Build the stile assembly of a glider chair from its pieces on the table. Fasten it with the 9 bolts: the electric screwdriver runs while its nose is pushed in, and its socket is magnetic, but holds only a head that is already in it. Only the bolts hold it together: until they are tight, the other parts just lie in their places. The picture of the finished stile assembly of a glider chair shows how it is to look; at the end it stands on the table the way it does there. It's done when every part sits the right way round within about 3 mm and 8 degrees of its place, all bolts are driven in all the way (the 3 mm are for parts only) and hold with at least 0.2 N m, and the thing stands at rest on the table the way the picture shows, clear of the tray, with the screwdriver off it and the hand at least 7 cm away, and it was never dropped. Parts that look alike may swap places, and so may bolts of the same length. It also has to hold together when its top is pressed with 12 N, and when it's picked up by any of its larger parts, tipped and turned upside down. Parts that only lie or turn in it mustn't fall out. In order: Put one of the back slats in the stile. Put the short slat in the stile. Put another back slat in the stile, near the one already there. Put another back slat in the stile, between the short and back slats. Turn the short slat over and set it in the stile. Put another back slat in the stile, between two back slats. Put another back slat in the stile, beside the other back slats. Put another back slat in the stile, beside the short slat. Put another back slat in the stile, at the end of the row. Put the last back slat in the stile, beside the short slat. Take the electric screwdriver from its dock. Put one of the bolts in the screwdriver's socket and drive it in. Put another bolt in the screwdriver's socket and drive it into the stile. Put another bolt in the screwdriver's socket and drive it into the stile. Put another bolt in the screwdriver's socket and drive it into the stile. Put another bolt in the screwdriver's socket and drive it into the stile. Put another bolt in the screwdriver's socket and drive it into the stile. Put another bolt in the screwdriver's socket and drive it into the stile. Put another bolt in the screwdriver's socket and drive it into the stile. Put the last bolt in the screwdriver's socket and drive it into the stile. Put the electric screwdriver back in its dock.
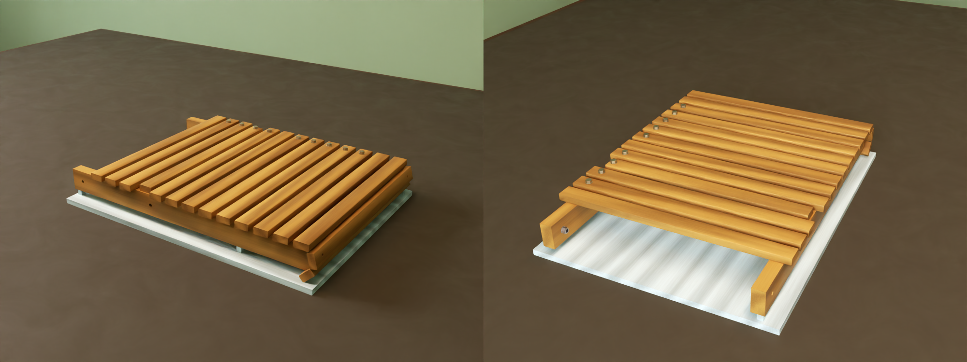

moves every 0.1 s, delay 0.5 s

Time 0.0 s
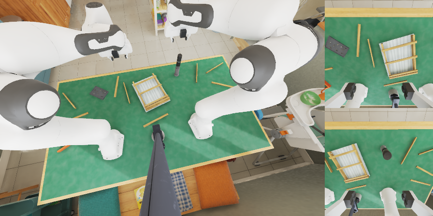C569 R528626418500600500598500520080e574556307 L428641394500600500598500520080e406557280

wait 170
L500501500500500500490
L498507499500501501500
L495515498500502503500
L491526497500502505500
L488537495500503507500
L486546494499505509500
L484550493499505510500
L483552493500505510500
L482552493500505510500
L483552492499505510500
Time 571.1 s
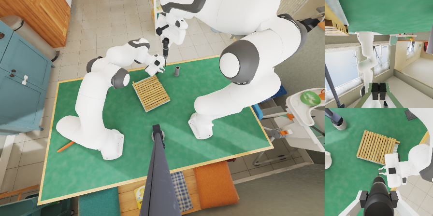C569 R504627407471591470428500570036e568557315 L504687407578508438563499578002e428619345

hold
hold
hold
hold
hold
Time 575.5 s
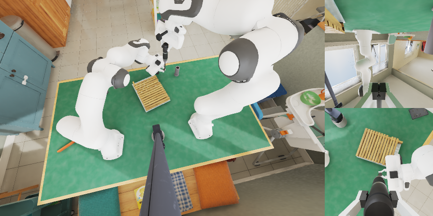C569 R504633406471591470427500569036e568557316 L505687407578508439562499579002e428620345

R500503500
R501504500
hold
hold
L500498500
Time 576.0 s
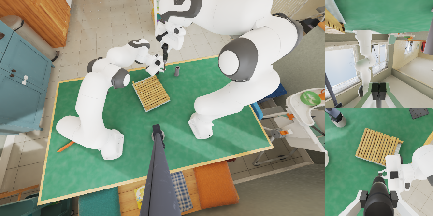C569 R504634407471591469427500569036e568557317 L505687408579508439562500579003e428620345

L500498500
R500501500501502500500
R499499500500504500500
R499497500500506500500
R499497500500508500500
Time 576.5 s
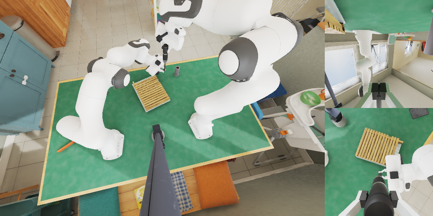C569 R504635407470590469427500569035e568557317 L505687407578508439562500579003e428620345

R500498500500511500500
R500499500500513500500
R500499500500515500500
R499499501500515500500
R499499501500513500500
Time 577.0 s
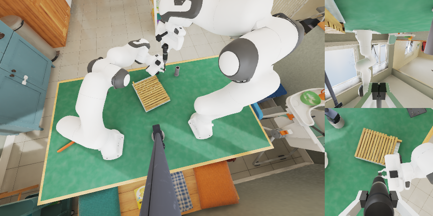C569 R504634407469591472432500573036e568557315 L505687407578508438562499579003e428619345

R500499500500511500500
R500499500500508500500
R500499500500505500500
R500498500500503500500
hold
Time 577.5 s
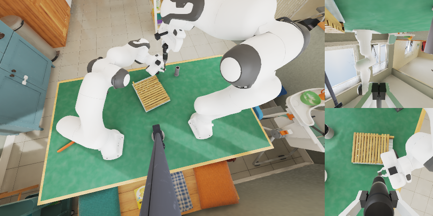C569 R503634407463591480453500588036e568557310 L505686407578508438562499579002e428619345

hold
hold
hold
L500501500500500500515
L500501500500500500507
